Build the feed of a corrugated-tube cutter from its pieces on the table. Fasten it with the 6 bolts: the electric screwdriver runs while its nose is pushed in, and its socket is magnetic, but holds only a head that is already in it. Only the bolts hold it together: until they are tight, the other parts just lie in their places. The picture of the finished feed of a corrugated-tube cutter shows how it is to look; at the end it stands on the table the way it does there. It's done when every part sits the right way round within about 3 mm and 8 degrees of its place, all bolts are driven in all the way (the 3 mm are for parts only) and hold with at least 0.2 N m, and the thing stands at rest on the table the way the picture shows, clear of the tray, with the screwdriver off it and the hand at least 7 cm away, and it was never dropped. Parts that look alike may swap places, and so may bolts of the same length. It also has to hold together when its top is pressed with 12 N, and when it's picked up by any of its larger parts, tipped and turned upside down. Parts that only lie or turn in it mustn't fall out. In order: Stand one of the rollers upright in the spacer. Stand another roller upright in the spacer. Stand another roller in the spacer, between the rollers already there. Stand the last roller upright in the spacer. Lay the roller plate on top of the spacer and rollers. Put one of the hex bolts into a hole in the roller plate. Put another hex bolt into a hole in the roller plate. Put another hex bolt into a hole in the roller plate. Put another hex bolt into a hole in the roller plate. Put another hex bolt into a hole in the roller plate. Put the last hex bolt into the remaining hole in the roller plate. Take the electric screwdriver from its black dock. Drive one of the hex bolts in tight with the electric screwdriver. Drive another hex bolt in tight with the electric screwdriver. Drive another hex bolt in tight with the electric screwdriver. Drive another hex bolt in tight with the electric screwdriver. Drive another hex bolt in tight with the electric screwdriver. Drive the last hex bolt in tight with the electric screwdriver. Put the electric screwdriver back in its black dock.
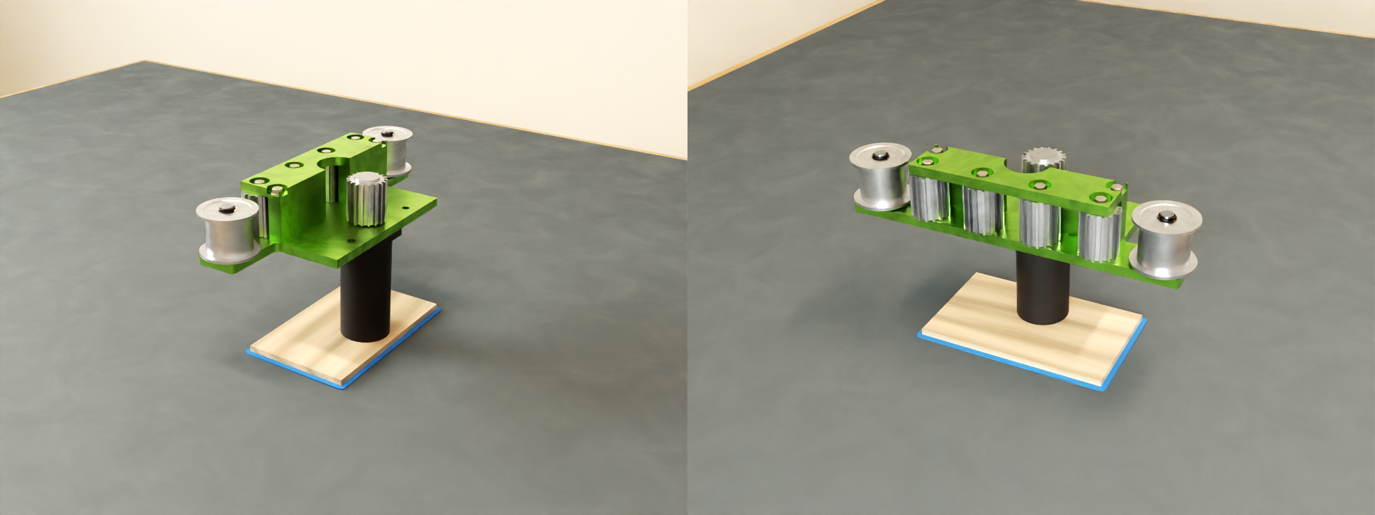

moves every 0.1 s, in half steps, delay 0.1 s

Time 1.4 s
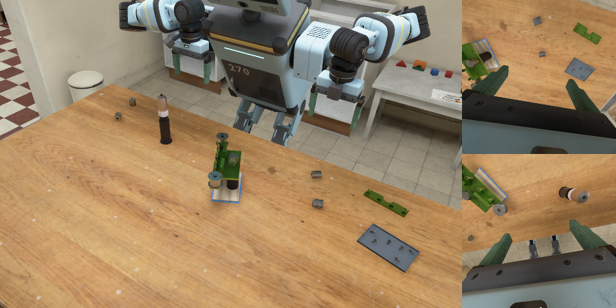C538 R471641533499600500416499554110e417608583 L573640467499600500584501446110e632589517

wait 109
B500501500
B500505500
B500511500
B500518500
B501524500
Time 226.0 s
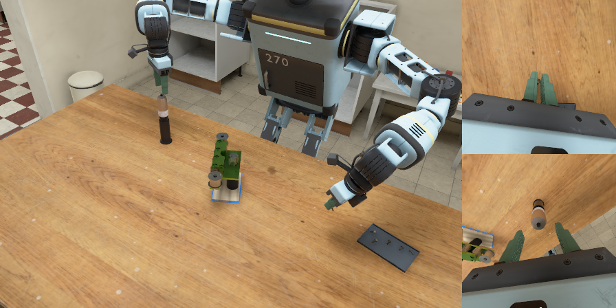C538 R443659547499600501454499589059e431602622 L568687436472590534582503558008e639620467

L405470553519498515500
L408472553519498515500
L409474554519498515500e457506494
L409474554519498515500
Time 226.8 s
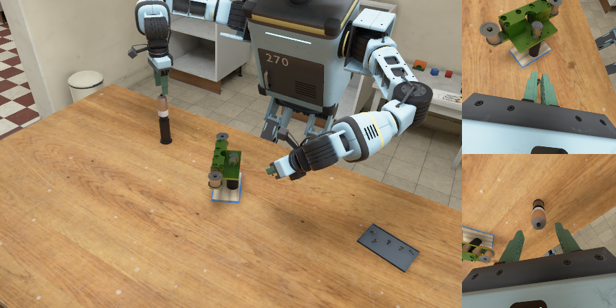C538 R443659547499600501454499589059e431602622 L527675460455569557579502561008e617625465

L405482549519496515500
L408486548518496513500
L412494549518498513500
L421498542517498511500
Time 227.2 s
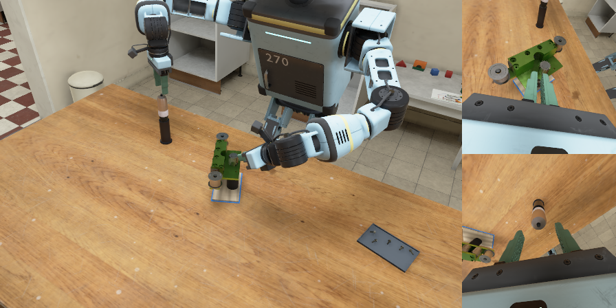C538 R443659547499600501454499589059e431602622 L507672470447555565578501562008e603630467

L434506537515498510500
L447508528511500509500
L462512519507500507500
L475512513505498503500
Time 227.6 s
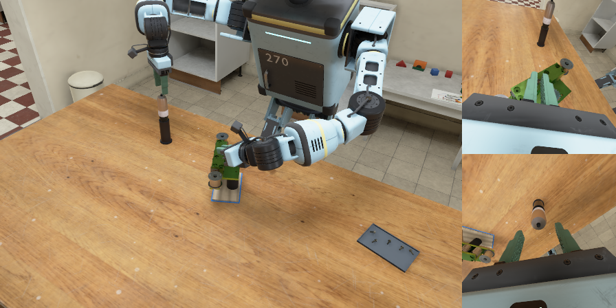C538 R443659547499600501454499589059e431602622 L493673477444545570578500563008e593636471

L490514508
L497508501
hold
hold
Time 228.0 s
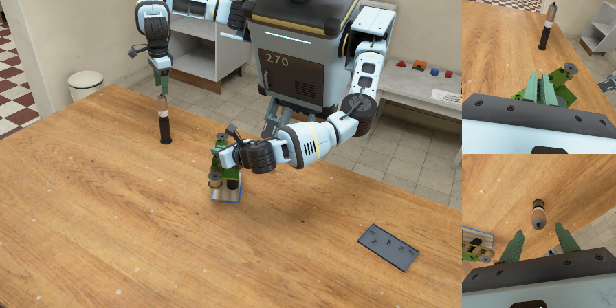C538 R443659547499600501454499589059e431602622 L491675479443543570577500564008e591637472

hold
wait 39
L500502500
L502506501502500501500
L501510503
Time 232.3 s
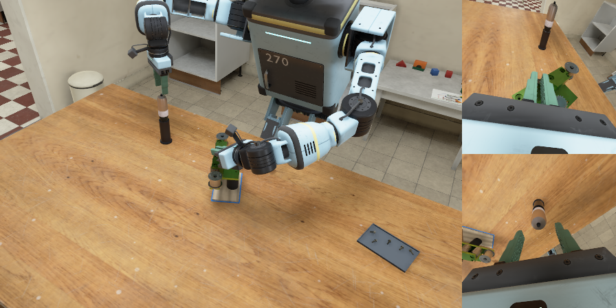C538 R443659547499600501454499589059e431602622 L491675479443543570577500563008e592638472

L502512501
L500512500
L500510500
L499508502
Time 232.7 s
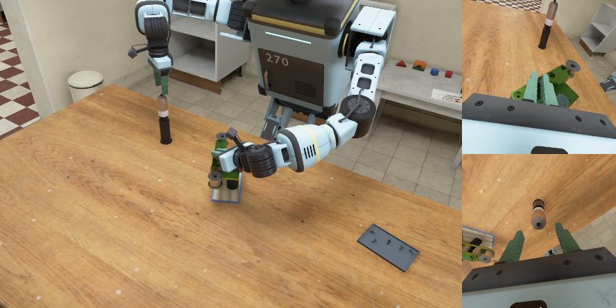C538 R443659547499600501454499589059e431602622 L491677479442542570577500563008e591639473

hold
hold
hold
L499504502500500500500
L499504502502500504500
